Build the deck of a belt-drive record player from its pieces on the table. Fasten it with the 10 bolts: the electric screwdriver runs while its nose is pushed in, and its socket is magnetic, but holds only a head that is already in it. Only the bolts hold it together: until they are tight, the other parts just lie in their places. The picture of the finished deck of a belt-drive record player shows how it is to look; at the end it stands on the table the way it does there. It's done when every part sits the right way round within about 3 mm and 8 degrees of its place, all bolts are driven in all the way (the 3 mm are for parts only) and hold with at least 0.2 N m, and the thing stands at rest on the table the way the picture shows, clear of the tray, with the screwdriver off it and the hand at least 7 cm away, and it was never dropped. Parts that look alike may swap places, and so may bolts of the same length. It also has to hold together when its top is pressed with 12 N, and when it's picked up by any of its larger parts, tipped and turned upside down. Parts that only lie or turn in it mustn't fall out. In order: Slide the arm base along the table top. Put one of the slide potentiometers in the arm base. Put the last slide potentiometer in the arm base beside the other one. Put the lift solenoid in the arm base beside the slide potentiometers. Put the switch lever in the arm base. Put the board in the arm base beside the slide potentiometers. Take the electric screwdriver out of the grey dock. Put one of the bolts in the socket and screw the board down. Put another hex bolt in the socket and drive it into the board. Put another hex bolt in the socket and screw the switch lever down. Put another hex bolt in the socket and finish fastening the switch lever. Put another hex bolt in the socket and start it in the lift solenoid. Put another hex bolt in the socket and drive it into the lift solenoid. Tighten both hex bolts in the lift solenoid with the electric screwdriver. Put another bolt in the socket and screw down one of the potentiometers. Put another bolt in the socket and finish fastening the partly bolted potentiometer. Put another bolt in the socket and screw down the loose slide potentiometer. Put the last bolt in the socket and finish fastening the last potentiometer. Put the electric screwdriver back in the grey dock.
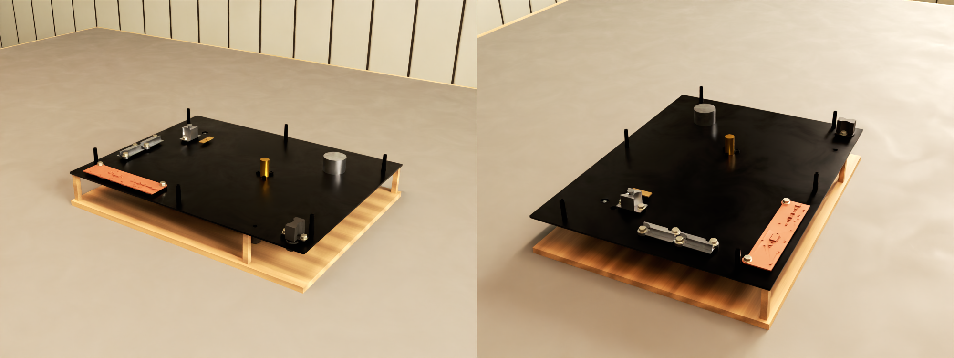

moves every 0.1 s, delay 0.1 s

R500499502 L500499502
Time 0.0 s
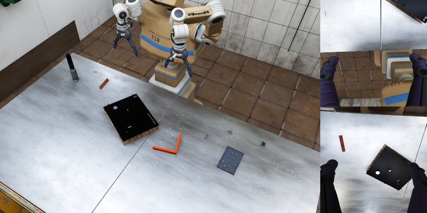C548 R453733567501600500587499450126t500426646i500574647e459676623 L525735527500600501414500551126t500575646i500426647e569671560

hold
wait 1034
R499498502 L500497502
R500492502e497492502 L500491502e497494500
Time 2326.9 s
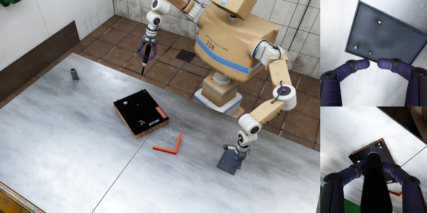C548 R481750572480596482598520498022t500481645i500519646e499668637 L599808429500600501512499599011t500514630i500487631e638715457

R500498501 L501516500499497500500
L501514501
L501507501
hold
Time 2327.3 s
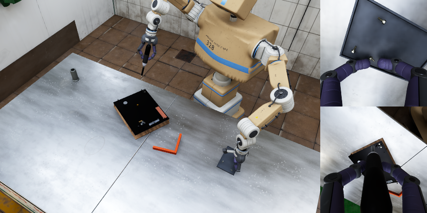C548 R481750572480596482598520498022t500481645i500519646e499668637 L599814428500600500509500600010t500514630i500487631e637719457

hold
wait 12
L500498500
hold
hold
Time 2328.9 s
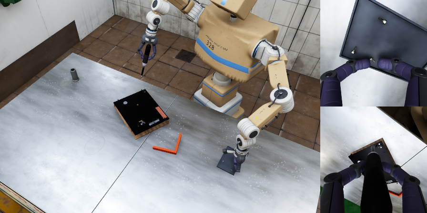C548 R481750572480596482598520498022t500481645i500519646e499668636 L599814428500600500509500600010t500514630i500487631e637719457

hold
hold
L501498501
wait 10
L501500501
hold
L501500502
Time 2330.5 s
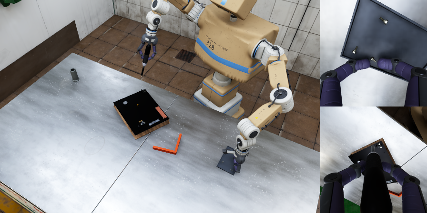C548 R481750572480596482598520498022t500481645i500519646e499668637 L599814428500600500509500600010t500514630i500487631e637719457

L501498501
Li500499500
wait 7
Lt500498500i500501501
Lt500495500i500504500
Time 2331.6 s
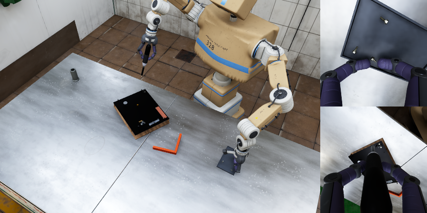C548 R481750572480596482598520498022t500481645i500519646e499668637 L599814428500600500509500600009t500514630i500487630e637719457

Lt500495500i500505500
Lt500496500i500505500
Lt500496500i500505500
L500499502t500496500i500504500
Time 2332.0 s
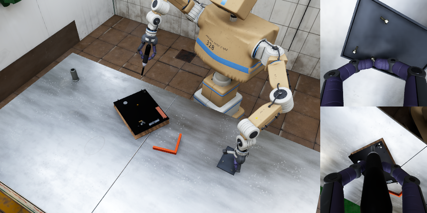C548 R481750572480596482598520498022t500481645i500519646e499668636 L599814428500600500509500600000t500508630i500493631e637719457

Lt500500499i500501499
Lt500499498i500504497
L501499501
Li500504498
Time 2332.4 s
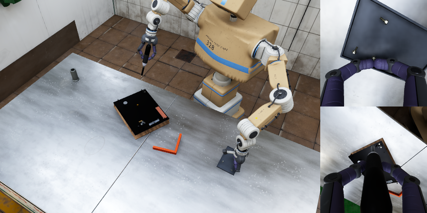C548 R481750572480596482598520498022t500481645i500519646e499668636 L599814428500600500509500600000t500508630i500494630e637719457

L501499502
L500499502
hold
L501500501i500503499
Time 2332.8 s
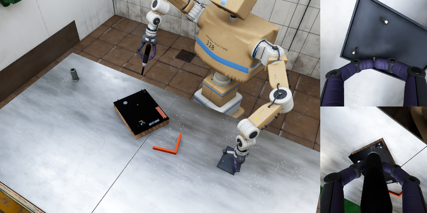C548 R481750572480596482598520498022t500481645i500519646e499668636 L599815428500600500509500600000t500508630i500494630e637719457

hold
hold
hold
hold
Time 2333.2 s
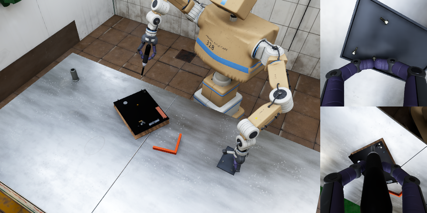C548 R481750572480596482598520498022t500481645i500519646e499668636 L599815428500600500509500600000t500508630i500494630e637719457

L501499501
hold
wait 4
Ri500459475
hold
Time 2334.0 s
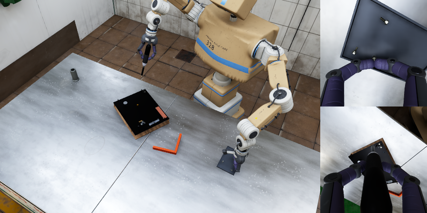C548 R481750572480596482598520498022t500481645i500520646e499668636 L599815428500600500509500600000t500508630i500494630e637719457

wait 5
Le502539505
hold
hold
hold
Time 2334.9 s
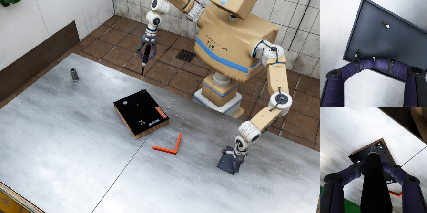C548 R481750572480596482598520498022t500481645i500520646e499668637 L599815427499600500509500600000t500508630i500495630e638729458

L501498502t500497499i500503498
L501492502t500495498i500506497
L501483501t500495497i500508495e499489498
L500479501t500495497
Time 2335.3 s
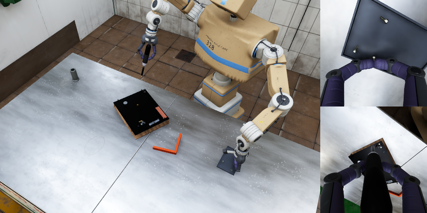C548 R481750572480596482598520498022t500481645i500520646e499668636 L599812427500600500509500600000t500507630i500494631e639727458

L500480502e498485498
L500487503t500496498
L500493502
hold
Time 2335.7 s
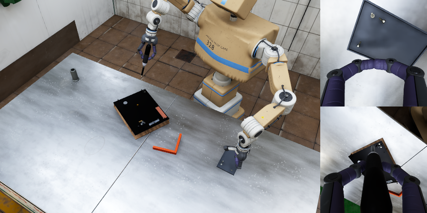C548 R481750572480596482598520498022t500481645i500520646e499668636 L599806428500600500509500600000t500506629i500496629e640723457

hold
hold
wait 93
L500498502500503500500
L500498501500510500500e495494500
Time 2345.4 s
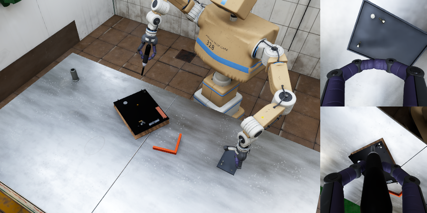C548 R481750572480596482598520498022t500481645i500520646e499668636 L599806428500600500510500600000t500506629i500496629e639723457

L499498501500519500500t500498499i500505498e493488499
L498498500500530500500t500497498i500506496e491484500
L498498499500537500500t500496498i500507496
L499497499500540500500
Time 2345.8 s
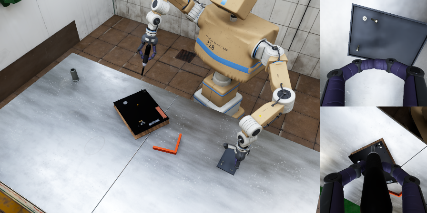C548 R481750572480596482598520498022t500481645i500520646e499668636 L598806427500600500543500590000t500506629i500496630e637717457

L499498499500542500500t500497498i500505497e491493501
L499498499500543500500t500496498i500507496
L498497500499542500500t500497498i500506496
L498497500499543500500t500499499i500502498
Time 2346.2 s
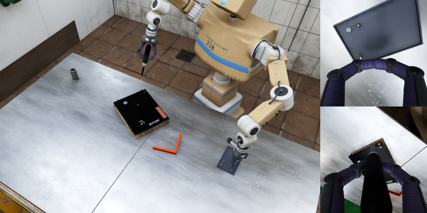C548 R481750572480596482598520498022t500481645i500520646e499668637 L598806426500600501587500549000t500506629i500496630e635714457

L498498500500543500500t500503500i500497500
L499499499500543500500t500504501i500494501
L499499499500543500500t500504501i500494501
L499499500500543500500
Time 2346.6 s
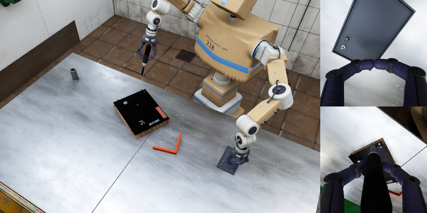C548 R481750572480596482598520498022t500481645i500520646e499668637 L596806425500600500599500488000t500509630i500492630e633713457

L498498500499543500500
L498498499499543500500e492501501
L498498500500543499500t500501500i500499500
L498498500500543499500e491503501
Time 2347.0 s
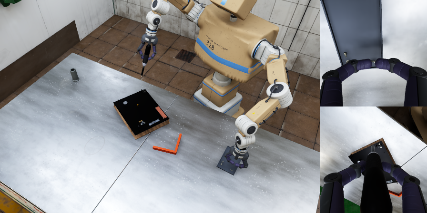C548 R481750572480596482598520498022t500481645i500520646e499668636 L595806424500600500573500431004t500511630i500490631e631712458

Re500503498 L498497499500543500500
L499497499500543500500e495504501
Re498497497 L498496499499544501500t500501500i500499500
L500500500500543500500e493506501
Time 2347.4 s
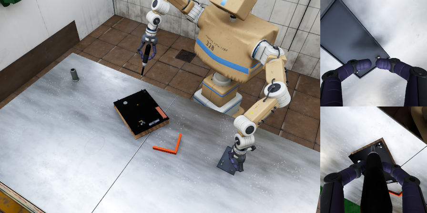C548 R481750572480596482598520498022t500481645i500519646e500669637 L594806423500600500517500401006t500512630i500489631e630712458

L497496499500542500500
L499501500500543499500e491508502
L497498499499543500500t500501500i500499500
L498498499500542500500e492504502
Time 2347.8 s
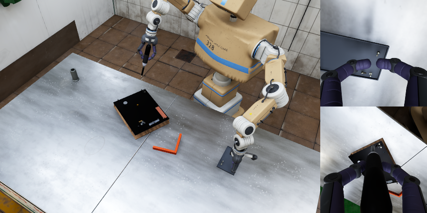C548 R481750572480596482598520498022t500481645i500519646e500669637 L592806422500600500455500411007t500512630i500488631e628713459

Re499497497 L498497499500541500500
L499498499500539500500e491504502
Re498496496 L498497499500534501500
L501501501500524500500e494507502
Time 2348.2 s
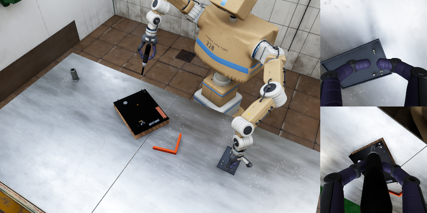C548 R481750572480596482598520498022t500481645i500519646e500669637 L591806422500600500413500450009t500513630i500487631e626713459

L499497500499516500500
hold
hold
L501498502
